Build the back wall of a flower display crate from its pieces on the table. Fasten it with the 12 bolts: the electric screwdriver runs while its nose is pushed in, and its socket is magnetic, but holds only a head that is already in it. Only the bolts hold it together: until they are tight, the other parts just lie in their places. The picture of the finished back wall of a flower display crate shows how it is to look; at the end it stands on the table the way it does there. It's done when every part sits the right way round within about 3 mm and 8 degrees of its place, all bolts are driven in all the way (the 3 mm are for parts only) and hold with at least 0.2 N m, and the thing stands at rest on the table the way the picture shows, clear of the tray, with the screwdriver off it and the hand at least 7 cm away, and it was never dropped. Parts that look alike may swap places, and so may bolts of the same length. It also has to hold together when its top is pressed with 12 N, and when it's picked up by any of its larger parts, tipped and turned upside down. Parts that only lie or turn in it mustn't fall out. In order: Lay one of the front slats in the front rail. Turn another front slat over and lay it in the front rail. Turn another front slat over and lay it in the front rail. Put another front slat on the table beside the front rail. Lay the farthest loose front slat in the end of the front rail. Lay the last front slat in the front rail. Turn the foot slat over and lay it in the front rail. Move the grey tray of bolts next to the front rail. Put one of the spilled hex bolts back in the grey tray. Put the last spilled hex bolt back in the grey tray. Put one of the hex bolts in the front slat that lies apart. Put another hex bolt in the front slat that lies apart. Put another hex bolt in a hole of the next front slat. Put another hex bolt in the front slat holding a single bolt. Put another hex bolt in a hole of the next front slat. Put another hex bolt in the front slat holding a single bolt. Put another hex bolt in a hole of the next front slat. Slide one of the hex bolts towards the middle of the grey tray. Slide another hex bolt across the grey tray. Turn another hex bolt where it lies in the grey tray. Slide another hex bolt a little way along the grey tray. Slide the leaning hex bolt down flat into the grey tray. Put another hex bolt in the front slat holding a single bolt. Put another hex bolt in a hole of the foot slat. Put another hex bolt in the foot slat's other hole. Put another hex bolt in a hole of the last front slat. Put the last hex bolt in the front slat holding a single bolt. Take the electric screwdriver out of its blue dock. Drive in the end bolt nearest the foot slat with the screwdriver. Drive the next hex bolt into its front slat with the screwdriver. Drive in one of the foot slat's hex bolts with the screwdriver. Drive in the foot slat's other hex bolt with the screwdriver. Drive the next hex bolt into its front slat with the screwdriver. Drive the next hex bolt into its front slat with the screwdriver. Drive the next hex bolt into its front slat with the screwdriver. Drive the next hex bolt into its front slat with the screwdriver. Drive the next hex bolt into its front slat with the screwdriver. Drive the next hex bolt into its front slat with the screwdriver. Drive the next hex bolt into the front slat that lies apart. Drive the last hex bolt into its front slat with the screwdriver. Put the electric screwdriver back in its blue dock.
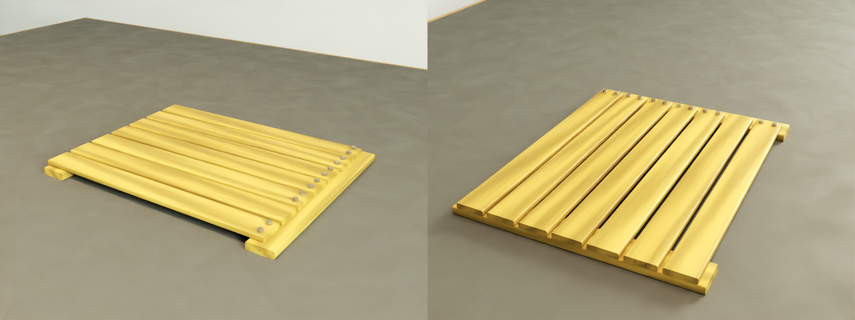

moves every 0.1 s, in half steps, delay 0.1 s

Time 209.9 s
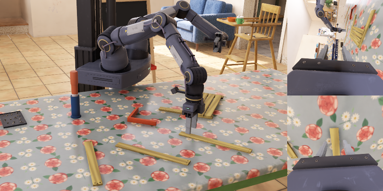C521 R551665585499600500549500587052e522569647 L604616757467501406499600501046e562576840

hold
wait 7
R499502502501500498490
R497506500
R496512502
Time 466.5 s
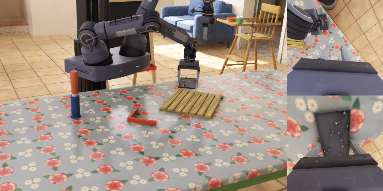C521 R569670755500600500402500519096e510576716 L593609776500600500535500594037e529519809

R498502499
R498504499
R500504500
R500502500
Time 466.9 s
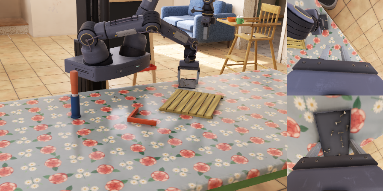C521 R569672755499600500402500519096e511577716 L593609776500600500535500594037e529519809

R497492500500500500500
R498494499
hold
hold
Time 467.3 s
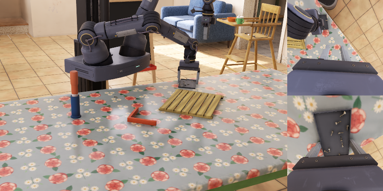C521 R569672755499600500402499519096e511577716 L593610776500600500535500594037e529519809

hold
hold
hold
R497498500500498500514
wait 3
R497500500
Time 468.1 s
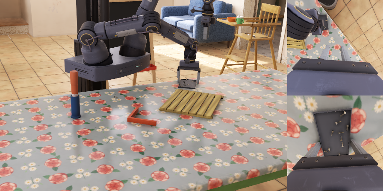C521 R569672755500600500402500519108e511577716 L593609776500600500535500594037e529519809

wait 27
R498498499
hold
hold
hold
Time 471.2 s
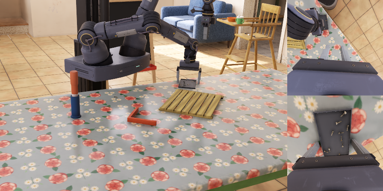C521 R569672755499600500402499518110e511577716 L593609776500600500535500594037e529519809

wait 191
R497496500 L497496500
R497490500 L496490499
R497482498 L492484497500502500503
R494470491500504500500 L484476491500510500500
R491460478500512500500 L475470484500522500500
